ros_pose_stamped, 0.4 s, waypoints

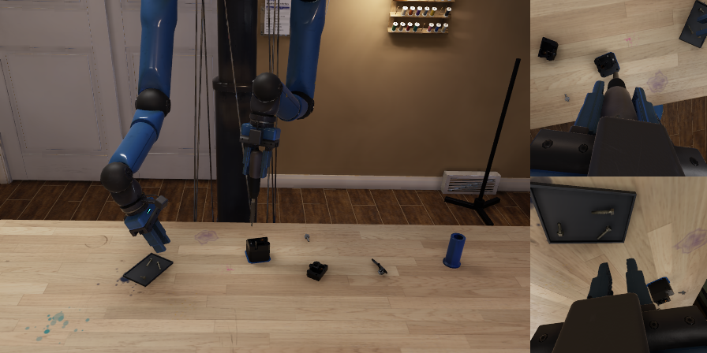R 535 -181 77, -1 42 -91, -97 20 11, 22. L 448 64 253, 29 -12 -95, -35 -94 2, 38. Base. Camera 1616 54 877, -88 3 -48, 2 100 3
right_pose: {position: {x: 0.5353, y: -0.1806, z: 0.0770}, orientation: {x: -0.610, y: 0.762, z: 0.174, w: 0.131}}
right_gripper: {position: 0.0221}
left_pose: {position: {x: 0.4484, y: 0.0643, z: 0.2530}, orientation: {x: 0.972, y: -0.172, z: 0.156, w: 0.037}}
left_gripper: {position: 0.0376}
base: {forward: 0.0000, left: 0.0000, turn_left: 0.000}

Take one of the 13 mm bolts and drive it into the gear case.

right_pose: {position: {x: 0.5689, y: -0.2187, z: 0.0556}, orientation: {x: -0.470, y: 0.881, z: 0.050, w: 0.036}}
left_pose: {position: {x: 0.4596, y: 0.0896, z: 0.2289}, orientation: {x: 0.982, y: -0.158, z: 0.105, w: 0.022}}
left_gripper: {position: 0.0000}
